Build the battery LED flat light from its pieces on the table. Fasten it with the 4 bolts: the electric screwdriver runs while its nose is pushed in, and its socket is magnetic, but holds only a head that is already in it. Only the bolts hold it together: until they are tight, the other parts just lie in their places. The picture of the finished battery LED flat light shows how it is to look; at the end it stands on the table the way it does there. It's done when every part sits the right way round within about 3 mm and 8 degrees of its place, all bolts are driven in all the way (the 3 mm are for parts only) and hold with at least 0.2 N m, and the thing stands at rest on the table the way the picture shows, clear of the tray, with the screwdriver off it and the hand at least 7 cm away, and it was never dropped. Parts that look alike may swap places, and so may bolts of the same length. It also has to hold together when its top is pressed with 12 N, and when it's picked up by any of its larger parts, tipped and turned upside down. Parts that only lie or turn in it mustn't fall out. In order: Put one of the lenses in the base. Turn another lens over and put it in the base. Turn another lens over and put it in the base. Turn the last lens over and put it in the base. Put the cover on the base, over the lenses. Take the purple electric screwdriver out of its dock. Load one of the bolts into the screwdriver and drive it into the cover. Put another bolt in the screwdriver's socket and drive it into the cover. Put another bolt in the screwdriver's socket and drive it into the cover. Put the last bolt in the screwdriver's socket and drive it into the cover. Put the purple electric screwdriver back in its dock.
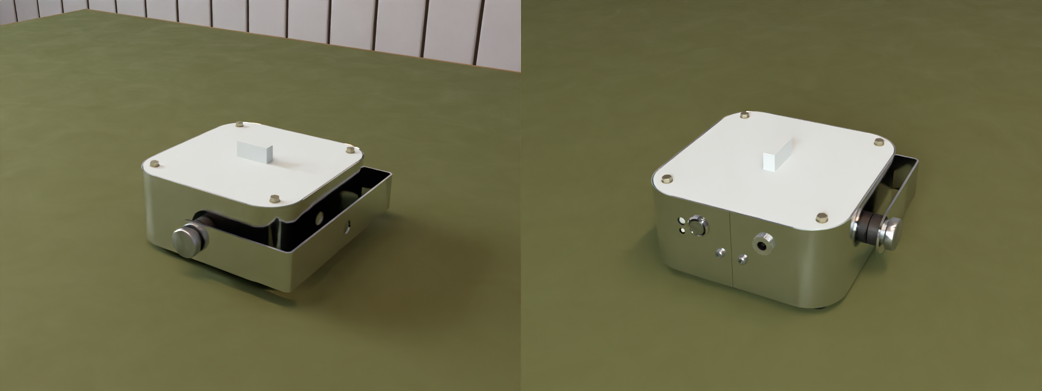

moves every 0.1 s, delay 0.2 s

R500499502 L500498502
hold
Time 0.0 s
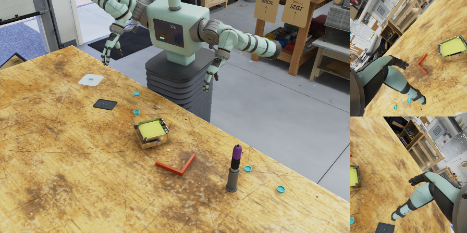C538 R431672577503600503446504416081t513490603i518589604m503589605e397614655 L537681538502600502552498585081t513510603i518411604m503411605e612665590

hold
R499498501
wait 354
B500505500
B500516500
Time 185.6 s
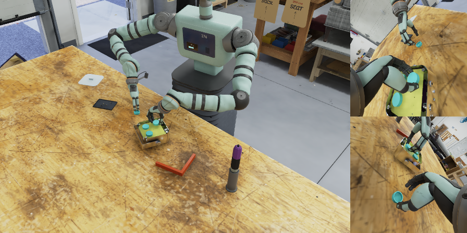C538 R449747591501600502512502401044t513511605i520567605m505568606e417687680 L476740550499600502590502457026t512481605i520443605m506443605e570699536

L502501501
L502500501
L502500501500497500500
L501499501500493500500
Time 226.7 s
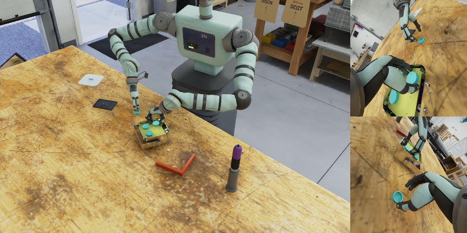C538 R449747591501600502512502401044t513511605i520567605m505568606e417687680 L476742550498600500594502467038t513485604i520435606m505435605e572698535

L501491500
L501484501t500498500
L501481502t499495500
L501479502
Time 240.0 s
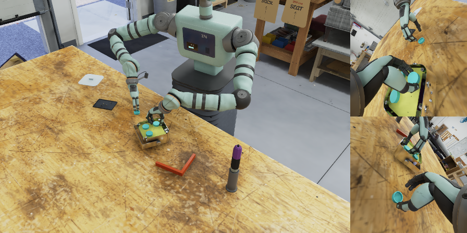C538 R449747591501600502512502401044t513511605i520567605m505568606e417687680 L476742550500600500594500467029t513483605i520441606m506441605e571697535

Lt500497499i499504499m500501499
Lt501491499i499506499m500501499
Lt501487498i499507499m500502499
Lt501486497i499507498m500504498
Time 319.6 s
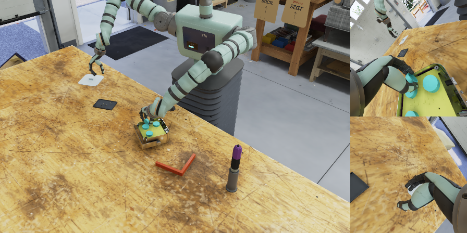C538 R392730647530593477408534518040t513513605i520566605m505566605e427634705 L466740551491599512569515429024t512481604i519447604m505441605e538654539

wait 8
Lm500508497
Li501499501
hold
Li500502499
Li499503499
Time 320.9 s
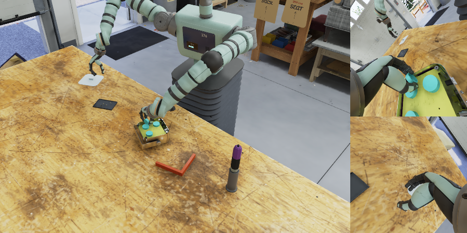C538 R392730647530593477408534518040t513513605i520566605m505566605e427634705 L466740551491599512569515429024t512481604i520446605m505441605e538654539

hold
hold
hold
hold
L502497500
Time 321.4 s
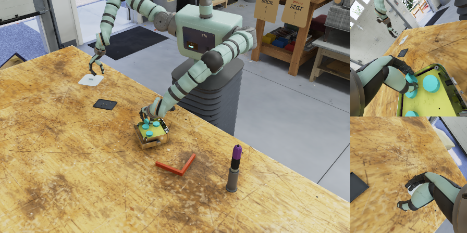C538 R392730647530593477408534518040t513513605i520566605m505566605e427634705 L466740551491599512569515429023t512481604i519448604m505441605e538654539

L502495500
L502494500
L502492500
L502490500
L501490500
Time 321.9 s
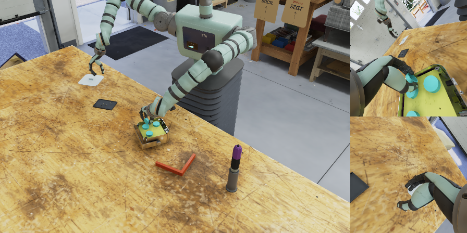C538 R392730647530593477408534518040t513513605i520566605m505566605e427634705 L466739551491599512569515429023t512480604i519448604m505441605e538653539

L501491500
L502494500
L502496501
hold
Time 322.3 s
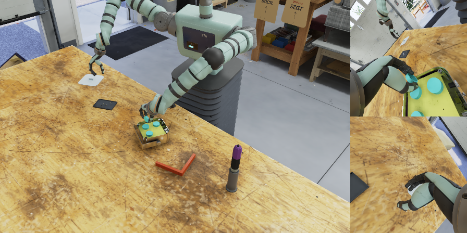C538 R392730647530593477408534518040t513513605i520566605m505566605e427634705 L466735551491599512569515429023t512480604i519448604m505441605e539651539

hold
hold
hold
hold
Lt499491498
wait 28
Lt500491498
hold
hold
hold
hold
hold
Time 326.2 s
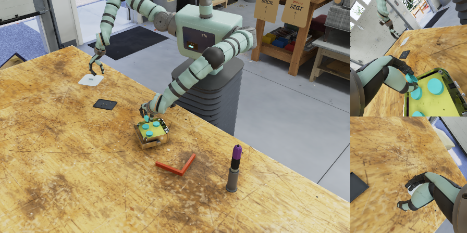C538 R392730647530593477408534518040t513513605i520566605m505566605e427634705 L466735551491599512569515429023t512480604i519448604m505441605e539650539

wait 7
L501496500
L501490500
R502498500 L501484501500501501500
R504495498500497501500 L501482504498502505500
R507492494500493501500t500499500m500501500 L500484507497503508500
R512488487501488501500 L500487508496504511500
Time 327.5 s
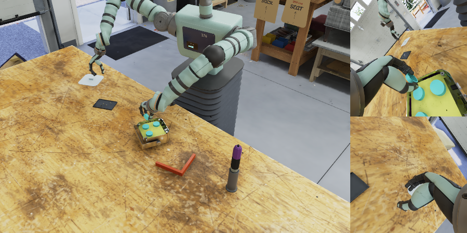C538 R392730647530593477408534518040t513513605i520566605m505566605e427634705 L466731551490599512569515429023t512480604i519448604m505441605e539647539

R516484481501482502500t500498500i500501500 L500490509495505512500
R521480476501477502500t500499500m500501500 L500492508494505513500
R524479475501474503500t500499500 L500494507494505513500
R525482475500473503500 L501495507495505513500
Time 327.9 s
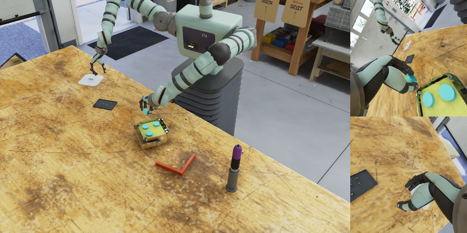C538 R396726641532593483405532501042t512512605i520566605m505567605e428633705 L465726554476597507562521424023t512480604i519448604m505441605e545644536

R524486475500473502500 L502494508495505513500
R522488477499473502500 L502494507494505513500
R520489479499474503500 L501495506494505513500
R519491480499474503500 L501496506495505513500
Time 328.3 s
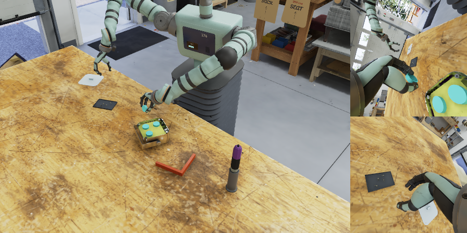C538 R406719631531595498411528464043t512512605i520567605m505567605e427633705 L465724557458591501551525418023t512480604i519449604m505441605e551647532

R519492481499473502500 L501496506495505513500
R519492482499473502500 L501495506494505513500
R519492482498473502500 L500495506494505513500
R519491482498473502500 L501496506495505513500
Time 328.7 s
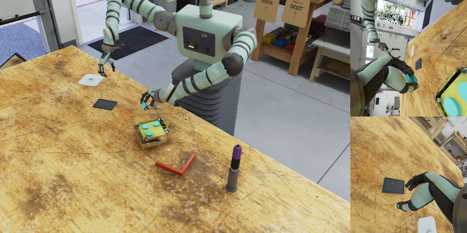C538 R414715623526596509432524431043t512512605i520567605m505567605e425636703 L464722560441581498540527412023t512480604i519449604m505441605e558653529

R519491483498474502500 L501496506495505514500
R519490483498474502500 L501496506494505514500
R519490482497473502500 L501496505494505513500
R519489481497473501500 L500495505495505513500
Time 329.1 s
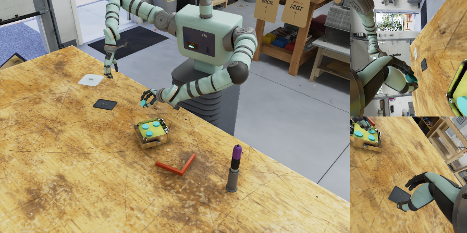C538 R421712615517597515464521409043t512512605i520567605m505567605e422641701 L463721562426567497527526407023t512480604i519449604m505441605e563662527

R518489482498473501500 L500495506495505513500
R519489483497473501500 L500496506494505513500
R519490483497474501500 L500496505494505513500t499491499
R519490483497474501500 L500496505494505513500
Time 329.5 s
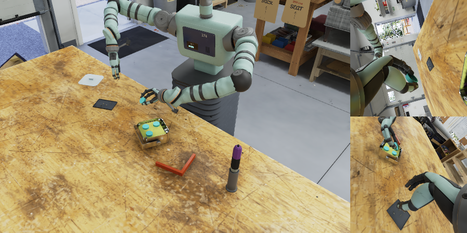C538 R428708607508598517504517402043t512512605i520567605m505567605e418649695 L463719564414551498515522404023t512480604i519449604m505441605e567670527

R519490483497473500500 L500496505495505513500
R520490482497473499500 L499495506495505513500t499491498
R520490482497473499500 L499495506494505513500
R520489483497473500500 L499495506494505514500
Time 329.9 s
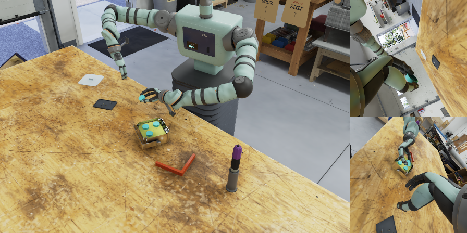C538 R435705599500599514543513411043t512512605i520567605m505567605e414657686 L462717566406533501504516401023t512480605i519449604m505441605e570679528

R520488482497474500500 L499495506494505513500
R521487478497474499500 L498494507494505513500
R523486475497474498500 L498494507495505513500
R524485474497473498500 L499495508496504512500
